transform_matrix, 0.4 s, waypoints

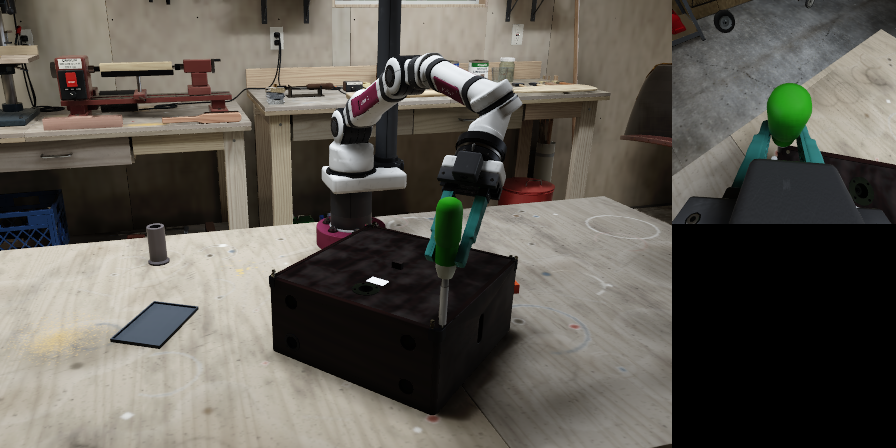R 668 -64 248, 50 -50 -71, -70 -71 0, 29. Camera 1333 -389 553, -91 24 -34, 26 97 0
matrix: 0.506 -0.702 0.501 0.668 -0.495 -0.712 -0.498 -0.064 0.707 0.004 -0.707 0.248; gripper: 0.029

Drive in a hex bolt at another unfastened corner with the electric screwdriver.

matrix: 0.505 -0.702 0.502 0.668 -0.494 -0.712 -0.499 -0.064 0.708 0.004 -0.707 0.247; gripper: 0.000
